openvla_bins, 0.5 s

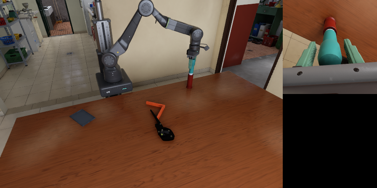R 368 -210 1236, 4 83 55, -59 46 -66, 56. Base. Camera 703, -4 -84 -55

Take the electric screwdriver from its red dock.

129 131 130 128 128 128 38 128 128 128
